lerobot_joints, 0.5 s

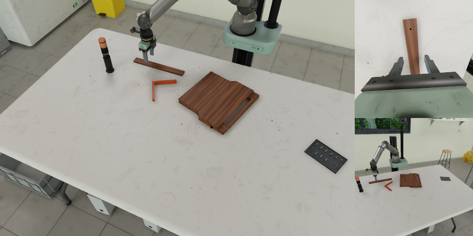R joints 39 46 2 73 -3 60 -126, 539 -395 816, 0 -2 -100, -100 0 0, 56. Torso joints 401. Base. Camera 1634 327 1849, -56 -29 -77, -42 91 -3
{"j1.pos": 39.1, "j2.pos": 46.5, "j3.pos": 1.9, "j4.pos": 73.2, "j5.pos": -2.8, "j6.pos": 59.5, "j7.pos": -126.4, "grip.pos": 51, "t1.pos": 400.5, "forward.pos": 0.0, "left.pos": 0.0, "turn_left.pos": 0.0}

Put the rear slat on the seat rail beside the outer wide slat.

{"j1.pos": 39.9, "j2.pos": 48.0, "j3.pos": 2.4, "j4.pos": 71.8, "j5.pos": -2.2, "j6.pos": 60.1, "j7.pos": -127.3, "grip.pos": 51, "t1.pos": 400.6, "forward.pos": 0.0, "left.pos": -0.2, "turn_left.pos": 0.0}
